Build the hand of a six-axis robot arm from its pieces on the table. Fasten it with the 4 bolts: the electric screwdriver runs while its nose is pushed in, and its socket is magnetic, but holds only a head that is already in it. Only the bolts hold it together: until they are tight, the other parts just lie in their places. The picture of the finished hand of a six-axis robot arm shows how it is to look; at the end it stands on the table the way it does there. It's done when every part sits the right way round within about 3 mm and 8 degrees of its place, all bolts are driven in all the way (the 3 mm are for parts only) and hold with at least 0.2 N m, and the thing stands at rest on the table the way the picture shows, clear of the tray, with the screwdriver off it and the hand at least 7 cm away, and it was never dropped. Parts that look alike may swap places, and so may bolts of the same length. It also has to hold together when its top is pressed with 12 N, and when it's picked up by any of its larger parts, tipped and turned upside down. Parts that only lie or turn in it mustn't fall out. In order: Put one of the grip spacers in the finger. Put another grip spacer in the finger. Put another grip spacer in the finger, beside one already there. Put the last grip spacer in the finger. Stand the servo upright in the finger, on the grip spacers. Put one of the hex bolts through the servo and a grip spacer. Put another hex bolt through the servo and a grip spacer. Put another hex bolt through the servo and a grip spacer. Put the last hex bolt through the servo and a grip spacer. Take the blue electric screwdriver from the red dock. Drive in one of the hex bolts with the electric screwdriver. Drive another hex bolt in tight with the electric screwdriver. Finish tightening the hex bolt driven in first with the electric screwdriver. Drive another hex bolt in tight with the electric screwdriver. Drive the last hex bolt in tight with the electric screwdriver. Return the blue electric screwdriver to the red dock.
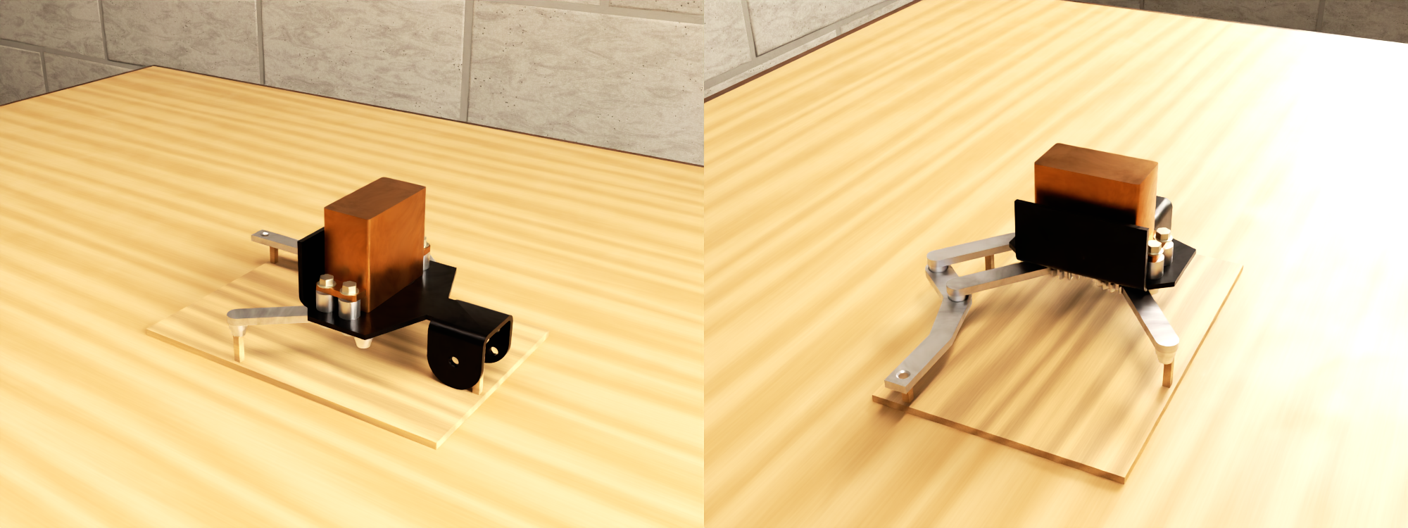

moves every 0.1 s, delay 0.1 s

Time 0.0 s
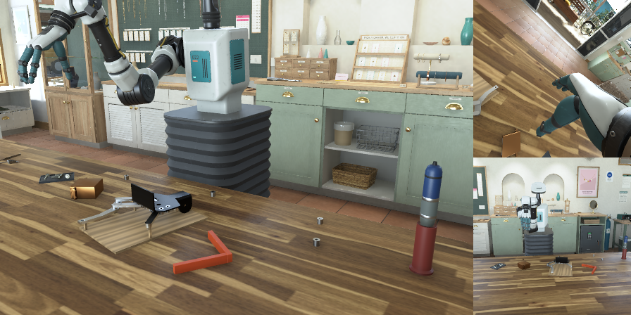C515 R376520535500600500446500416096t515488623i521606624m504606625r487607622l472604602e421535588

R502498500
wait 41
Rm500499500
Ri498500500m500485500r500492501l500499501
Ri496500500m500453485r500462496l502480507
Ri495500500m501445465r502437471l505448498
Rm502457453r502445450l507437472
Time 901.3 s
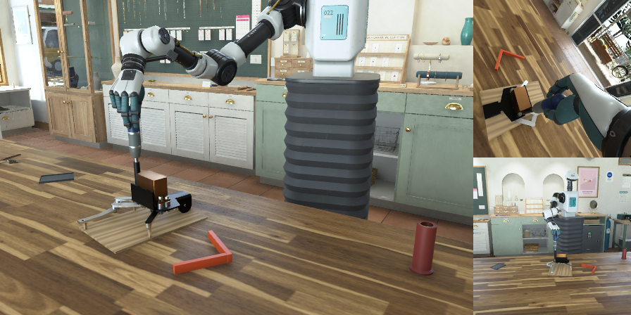C515 R434549521498600500495500400023t514527625i524564625m506566625r490543556l478542550e487518602

hold
hold
hold
Rt505532487i497484494m500483492
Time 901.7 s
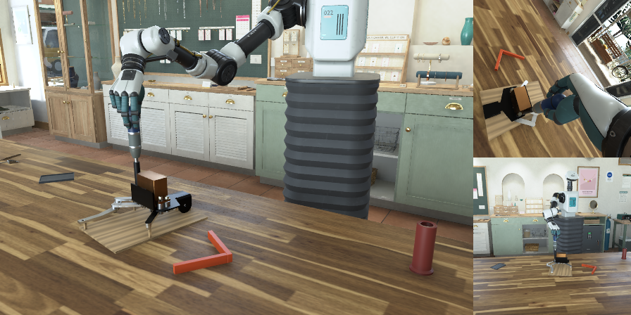C515 R434549521498600500495500400023t514527625i524564625m506566625r490543556l478542550e487518602

R502502502t505534486m500482492
R502503502i497483494
R502504502
hold
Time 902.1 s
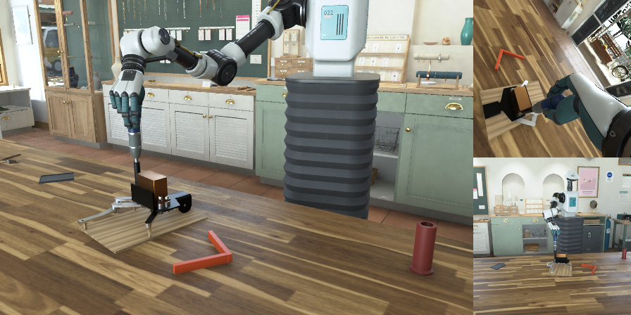C515 R434549521498600500495500400023t516527624i523564625m507566625r490543556l478542550e487518602

hold
R502503502t502534486
R502504502
hold
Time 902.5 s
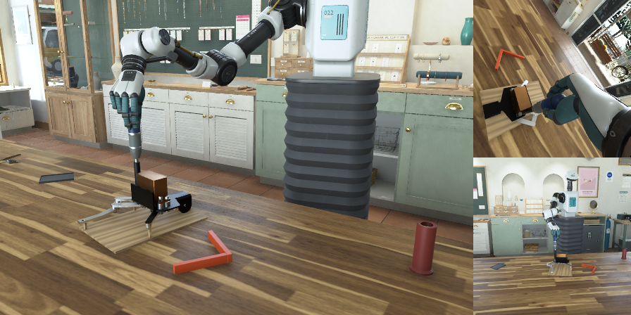C515 R434549521498600500495500400023t516527624i523564625m507566625r490543556l478542550e487519602

R502504502
R502504502
R502504501
R501504501
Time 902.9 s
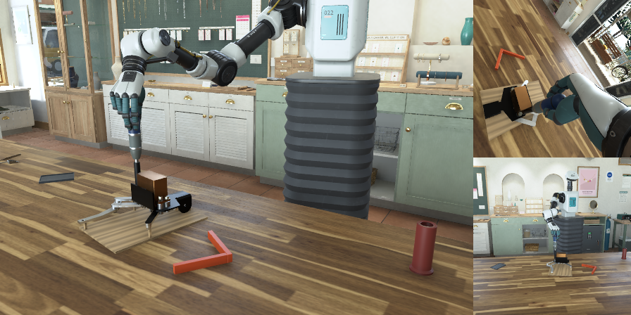C515 R434550521498600500495500400023t515527624i523564625m507566625r490543556l478542550e487519602

hold
R502504501
R502505501
hold
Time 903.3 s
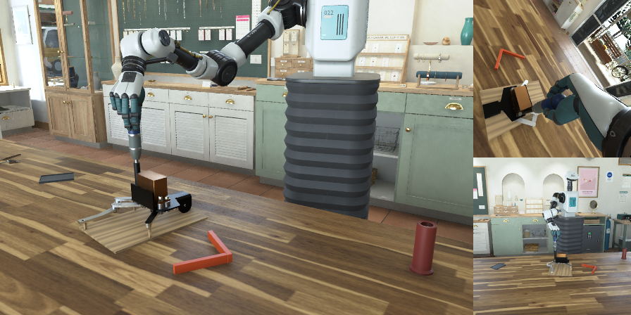C515 R434550521498600500495499400023t515527624i523564625m507566625r490543556l478542550e487519602

hold
R502504501
R502505501
hold
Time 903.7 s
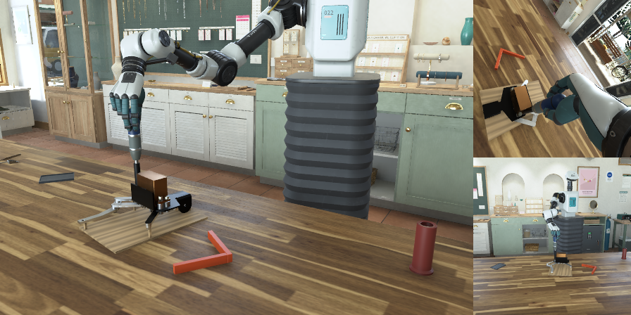C515 R434551521498600500495499400023t515527624i523564625m507566625r490543556l478542550e487519602

Ri498483494
hold
hold
hold
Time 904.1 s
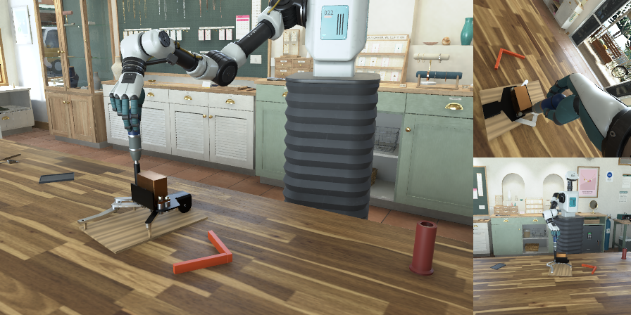C515 R434551521498600500495500400023t515527624i523564625m507566625r490543556l478542550e487519602

hold
hold
hold
hold
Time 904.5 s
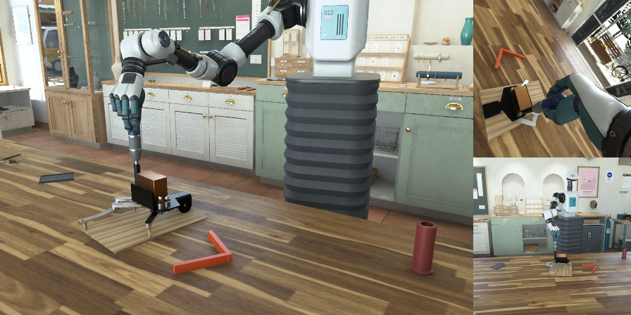C515 R434551521498600500495500400023t515527624i523564625m507566625r490543556l478542550e487519602

Ri498484494
Rt515535486i498488495
Rt519536486i498491496
Ri497488495
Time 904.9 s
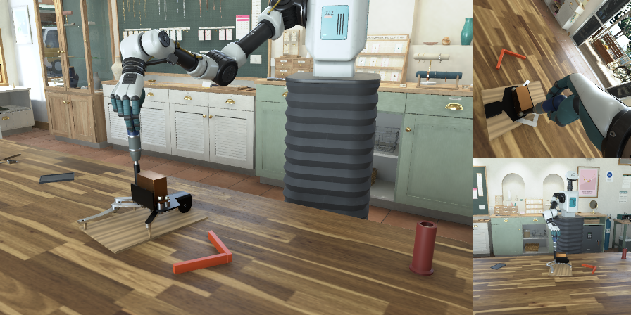C515 R434551521498600500496500400023t510526624i524561624m508566625r490543555l478542550e487519602

Rt510536486i497485495
Rt504535486i497483494
Rt500535487
hold
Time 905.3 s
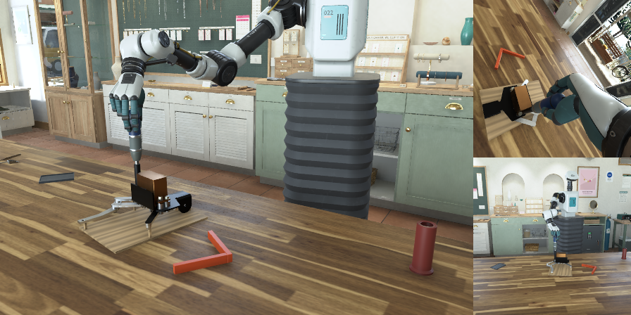C515 R434551521498600500495500400023t520527624i524564625m507565625r490543555l478542550e487519602

hold
hold
Rt499535486
hold
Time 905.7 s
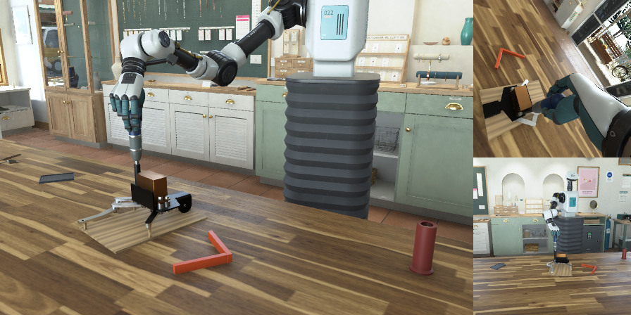C515 R434551521498600500495500400023t519527625i524564625m507565625r490543555l478542550e487519602

hold
hold
hold
hold
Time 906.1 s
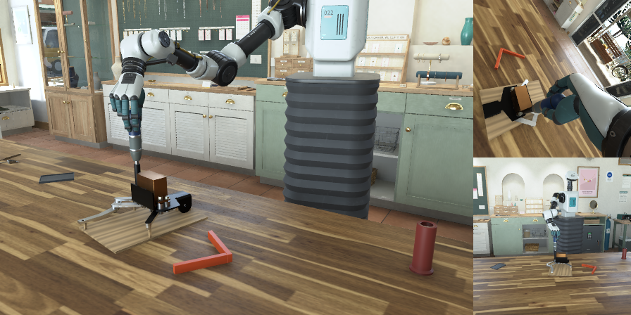C515 R434551521498600500495500400023t518527625i524564625m507565625r490543555l478542550e487519602

Rt499534486
Ri498484494
hold
hold
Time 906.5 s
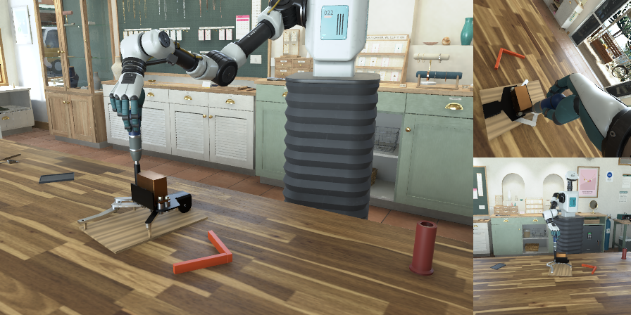C515 R434551521498600500495500400023t516527624i524563625m507566625r490543555l478542550e487519602

hold
Rt504535486
hold
hold
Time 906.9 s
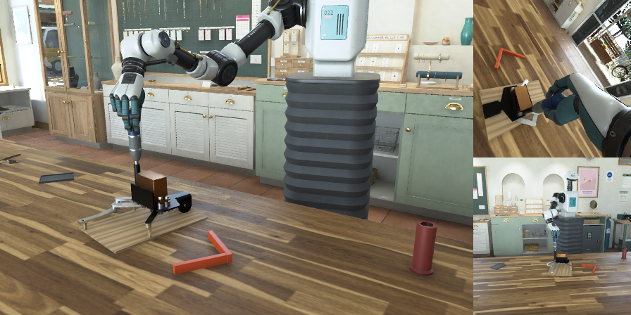C515 R434551521498600500495500400023t514527624i525563624m507566625r490543555l478542550e487519602

hold
hold
hold
Rt505535486
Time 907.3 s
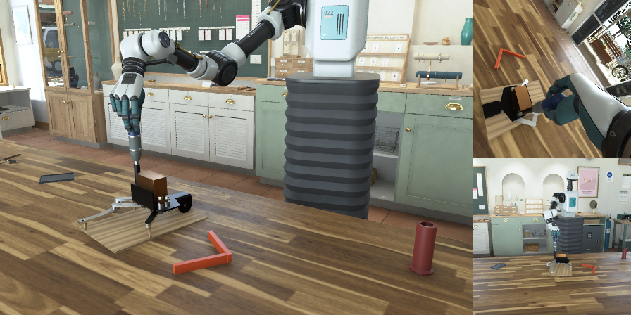C515 R434551521498600500495500400023t514527624i525563624m507566625r490543555l478542550e487519602

hold
hold
hold
Rt506535486m498481492
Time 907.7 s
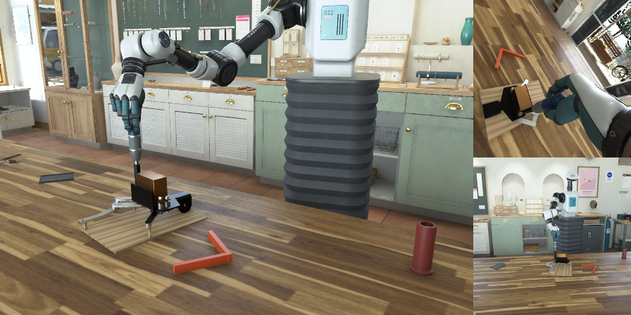C515 R434551521498600500495500400023t514527624i525563624m507566625r490543555l478542550e487519602

hold
hold
hold
hold
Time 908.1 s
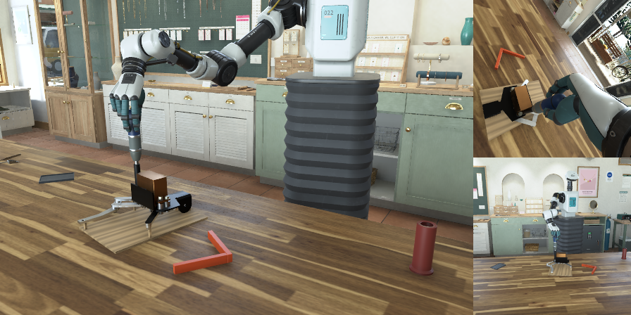C515 R434551521498600500495500400023t515527624i525563624m505566625r490543555l478542550e487519602

Rm501482492
Rt504535486
hold
hold
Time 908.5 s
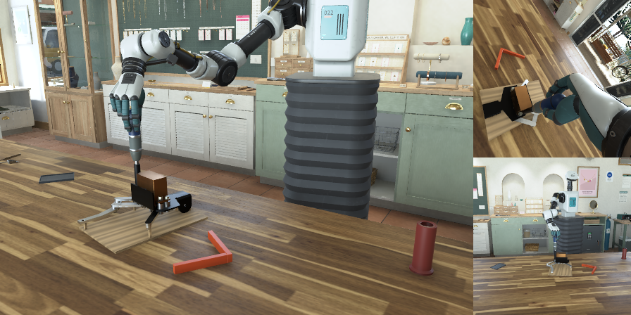C515 R434551521498600500495500400023t516527624i525563624m507566625r490543555l478542550e487519602

R502499501t503534487i496485495m499483492
R501494502t503533487i496486495
R501489501t503532488m499484493
R502484500t503531488
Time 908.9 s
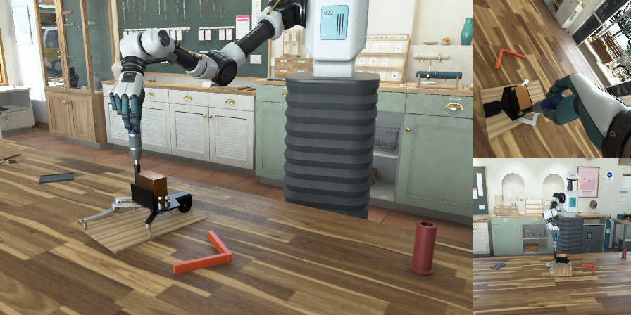C515 R434550521499600501495501400023t516526625i523564625m507566625r490543555l478542550e487518602

R501476501500500500500i498486495
R500470504t502531489
R500467504
R501463503t501530489m499485493
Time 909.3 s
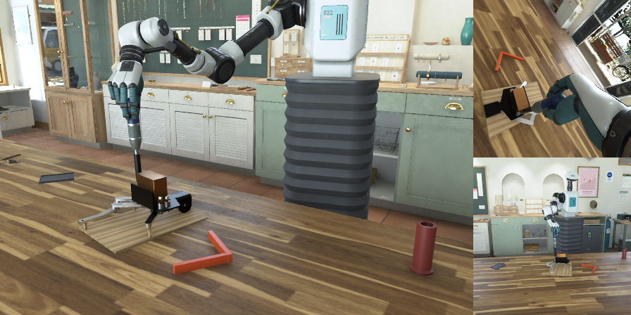C515 R434540522499600501495501400023t517526625i524564625m506566625r490543555l478542550e485515601

R507468498
R516479493
R524489486
R529495481
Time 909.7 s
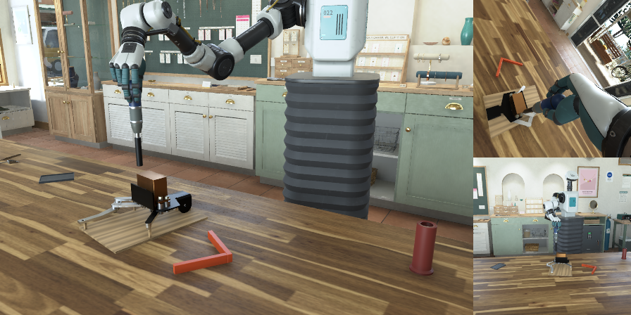C515 R439531519499600501495501400023t516526624i524564625m505566625r490543555l478542550e486514598

R530497477
R530498477
R529498479t501530489
R529499481
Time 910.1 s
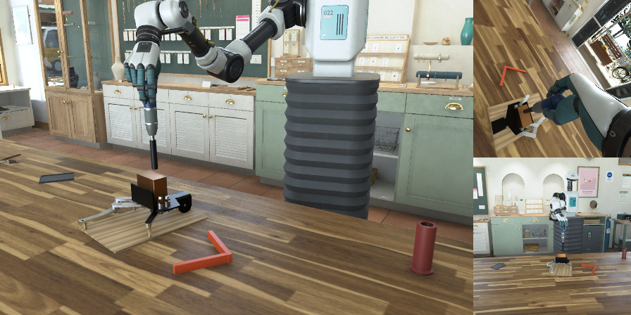C515 R451532509499600501495501400023t516526624i524563625m505566625r490543555l478542550e495516590

R523505485
R516515491
R508523498
R501524503m500484493
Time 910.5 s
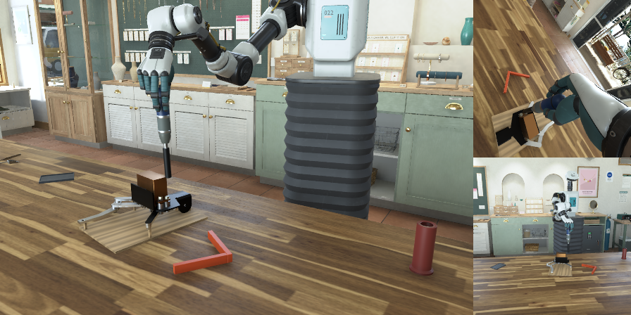C515 R457538505499600501495501400023t515527624i524563625m505566625r490543555l478542550e500519588

R499520504
R500516504
R501509503
hold
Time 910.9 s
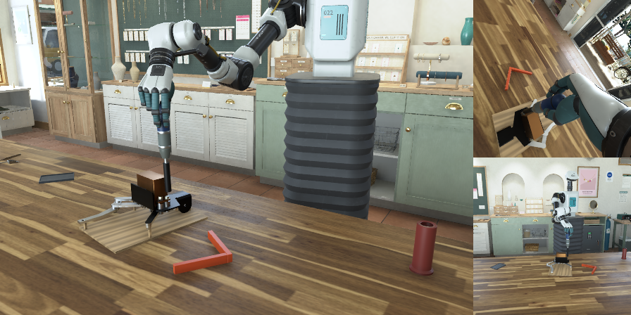C515 R457546506499600501495501400023t515527624i524563625m506566625r490543555l478542550e501522591

hold
hold
hold
hold
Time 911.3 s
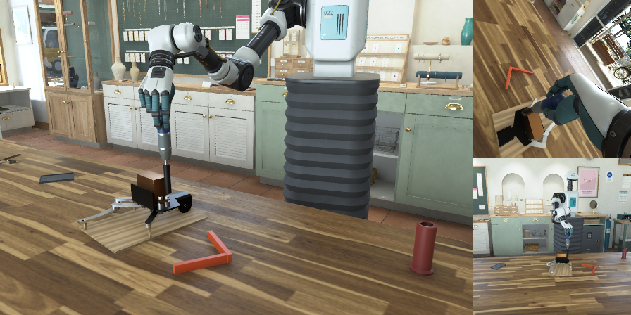C515 R457546506499600501495501400023t515527624i524563625m506566625r490543555l478542550e501522591

hold
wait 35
R501499502
R500502503
R500503502499500501500
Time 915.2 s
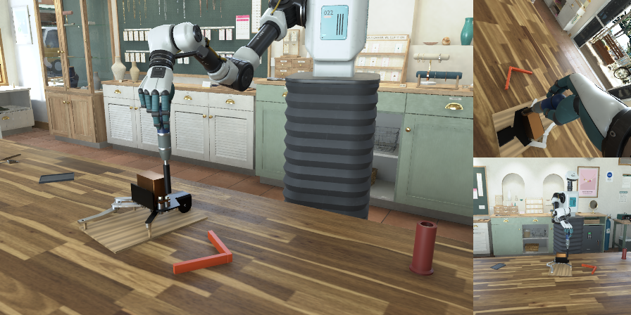C515 R456547506499600501495501400023t515527624i524563625m506566625r490543555l478542550e500523591

R500502501
R501501501
R501501501
R502501501
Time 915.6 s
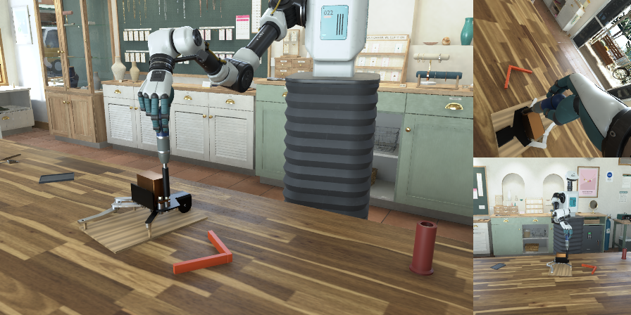C515 R456549506498600500495500400023t515527624i524563625m506566625r490543555l478542550e501524592

R502502502
R502503502
R501505501
hold
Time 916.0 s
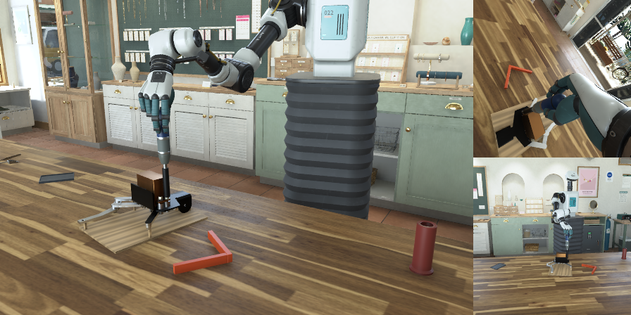C515 R456549506498600499495499400023t515527624i524563625m506566625r490543555l478542550e501524592

R502503501501500500500
hold
R502503502t504530490
Ri497487496
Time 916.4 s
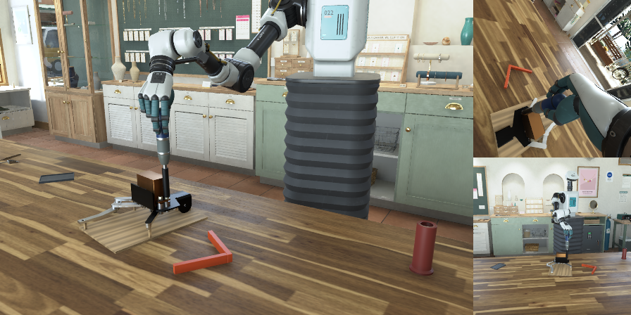C515 R456549506497600500495500400023t514527624i524563625m506566625r490543555l478542550e501524592

hold
Rt505530489
hold
hold
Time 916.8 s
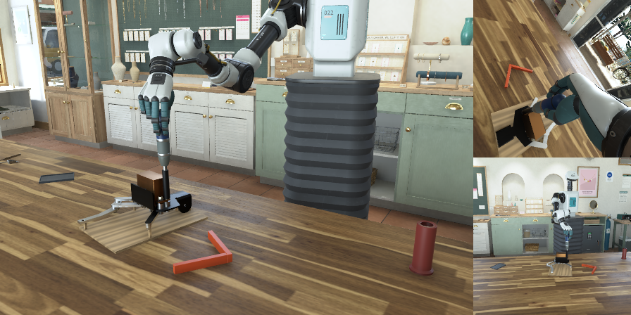C515 R456550506498600500495500400023t514526625i523563625m506566625r490543555l478542550e501524592

hold
R501501501t504534487i498484495m500482492
R501503501t504535486i498484494m500481491
R501504501
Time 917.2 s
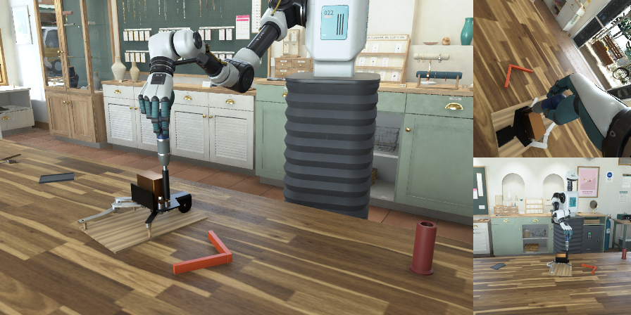C515 R456550506498600500495500400023t515527625i523563625m506566625r490543555l478542550e501524592

hold
hold
Rt507535486
R501503500t510535486
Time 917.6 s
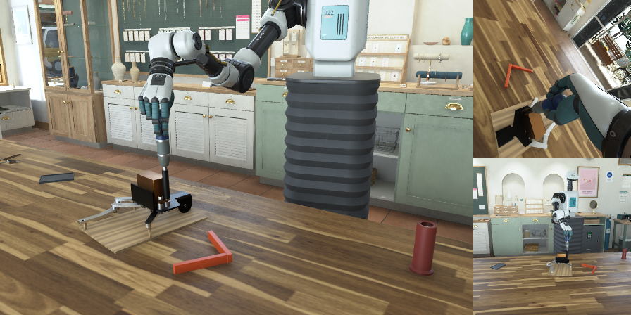C515 R456551506498600500495500400023t510526624i524562624m507567625r490543555l478542550e501524592

R501503500t512536485i497487495
R501503500t516537485i498489496
Rt517537486
R500503501t518537485i498490496
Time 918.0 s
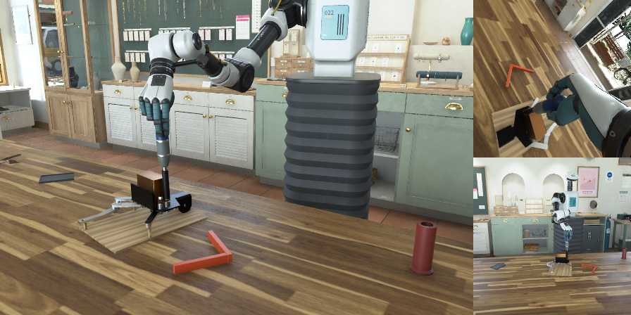C515 R456551506498600500496500400022t507526624i524560624m508566625r490543555l478542550e501523592

Ri497487495
Rt506536485i496484494m498482492
Rt500535486
Rt497535486m499485493
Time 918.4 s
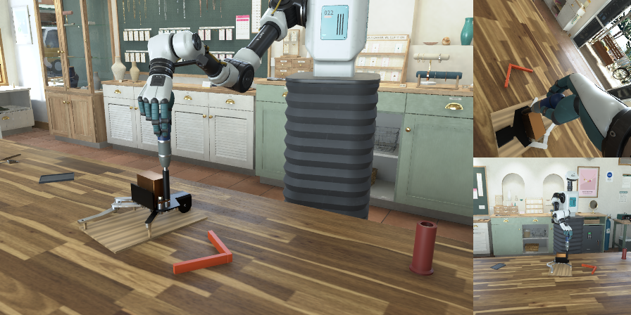C515 R456551506498600500495500400022t524527624i523564625m506563624r490543556l478542550e501524592

Rt496534486
Rt495534486
Rt495534486i499483494
Rt494534486
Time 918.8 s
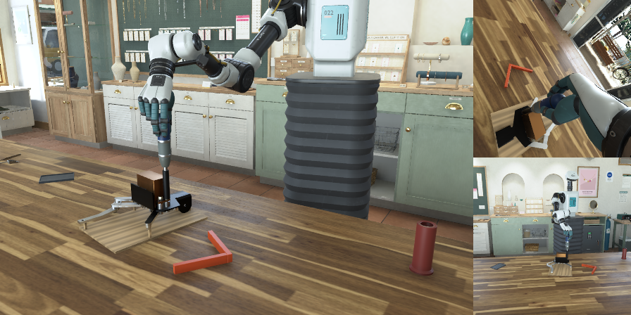C515 R456551506497600500495500400022t522527624i522564625m505563624r490543556l478542550e501524592

hold
Rt495534486
Rt496534486m500483492
hold
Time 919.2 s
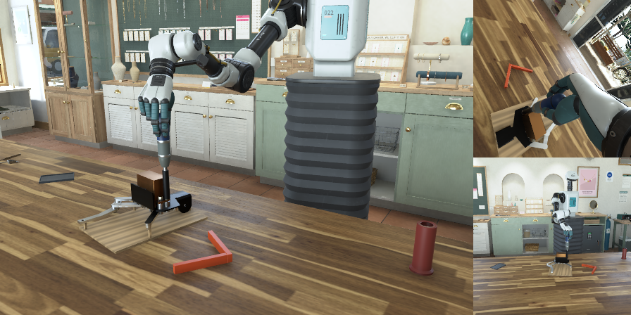C515 R456551506497600500495500400023t517527624i523564625m505566625r490543556l478542550e501524592

hold
hold
Rt502534487
hold
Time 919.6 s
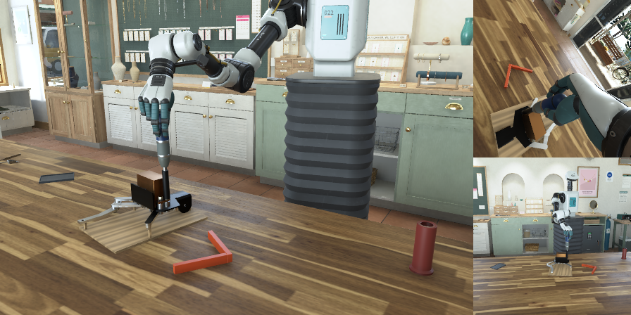C515 R456551506497600500495500400023t514527624i523564625m505566625r490543556l478542550e501524592

hold
Ri498485495
hold
hold
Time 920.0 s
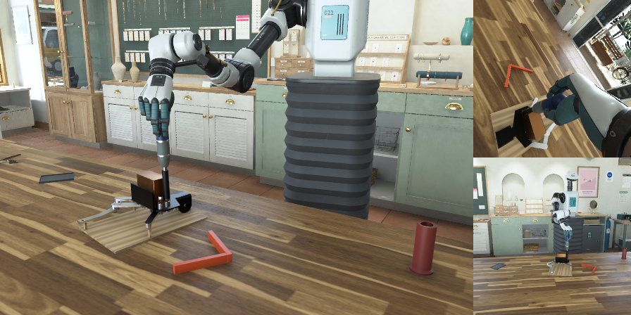C515 R456551506497600500495500400023t514527624i523563625m505566625r490543556l478542550e501524592

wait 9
Rt503535486
hold
R502501501t503534487
R503496501t503533487m500482492
R503491501t503532488i498486495
R502487501t503531489m500483493
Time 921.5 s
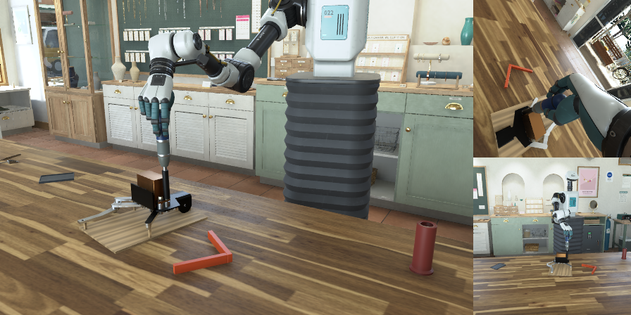C515 R456550506498600500495500400023t514527624i523563625m505566625r490543556l478542550e501524592

R501482500
R499480497i497487496
R497486494
R494493491t503530489
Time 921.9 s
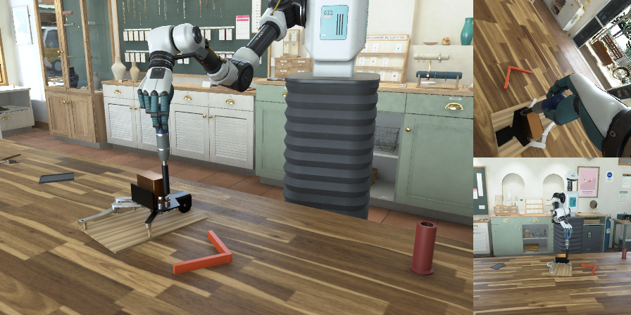C515 R455545505498600500495500400023t514527624i523563625m506566625r490543556l478542550e500521589

R493499492m500483493
R496499495
hold
hold
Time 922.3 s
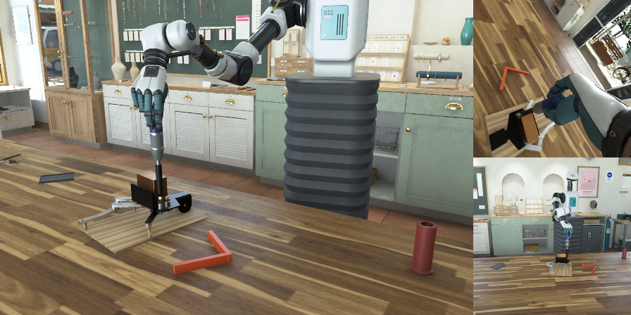C515 R453545502498600501495500400024t514527624i523564625m506566625r490543556l478542550e500517587

hold
hold
hold
hold
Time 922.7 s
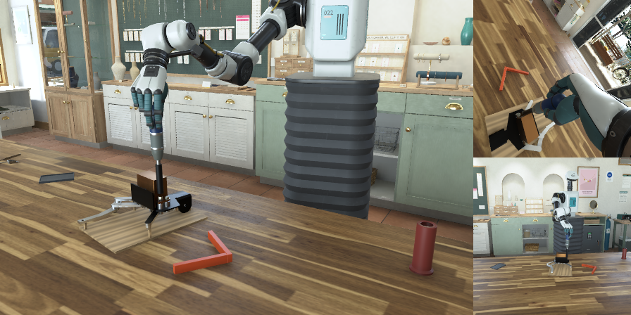C515 R453545502498600500495500400024t514527624i523564625m506566625r490543556l478542550e500518587

R501497501
hold
hold
hold
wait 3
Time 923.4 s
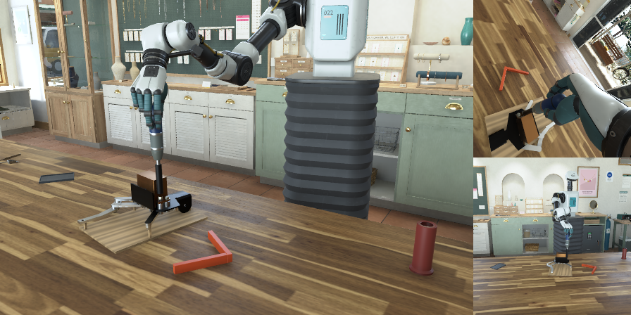C515 R453545502498600500495500400024t514527624i523564625m506566625r490543556l478542550e500518587

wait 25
R501499502498500500500
R501502503
R501503503498500500500
R501502502
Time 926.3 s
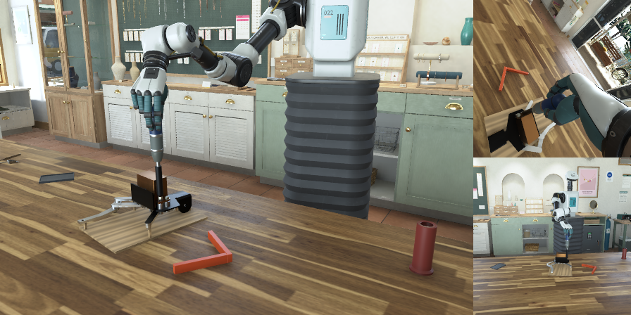C515 R453547503498600498495498400024t514527624i523564625m506566625r490543556l478542550e499519589

R501501501
R501502501
R501502501
R501502501
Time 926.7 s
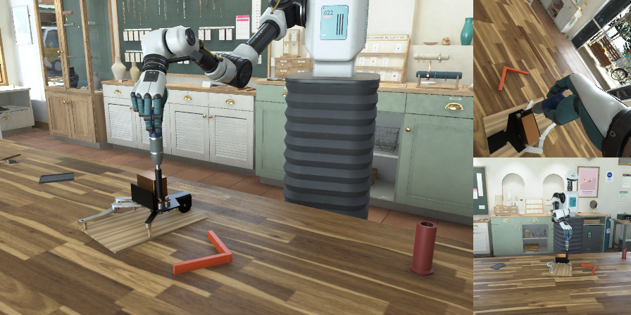C515 R452549503498600498495498400024t514527624i523564625m506566625r490543556l478542550e499520589

hold
R502500501
hold
hold
hold
